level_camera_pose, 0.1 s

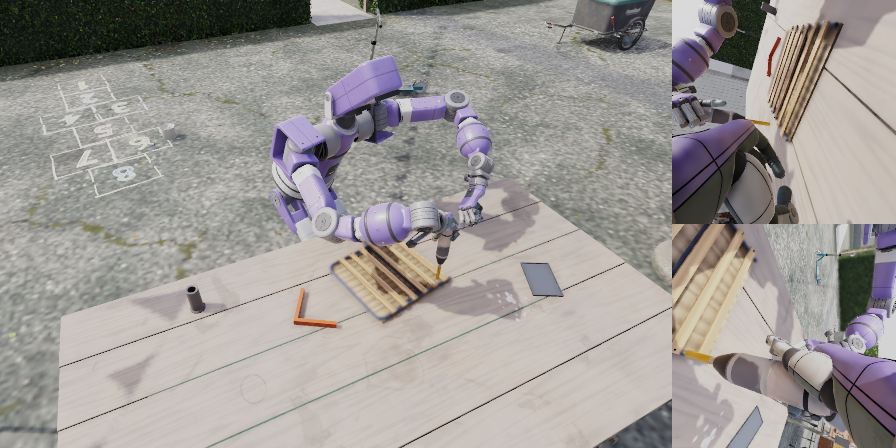R 362 851 922, 76 64 -16, 3 20 98, 0, tips 72 92 79, 21 34 81, 4 36 71, -12 43 47. L 478 965 1126, 34 79 -51, 82 2 57, 4, tips 18 -33 106, 18 -61 108, 6 -43 74, -10 -40 66. Base. Camera 1063, -1 64 76, 100 1 0
R590713481576564484503520598000t500500500i500500500m500500500r500500500 L620741531534579449582502557004t500500500i500500500m500500500r500500500 B500500500

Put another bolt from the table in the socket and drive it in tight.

R590712481575564485503520598000t493503502i500499493m501502493r499503499 L626741533536588468565502576004
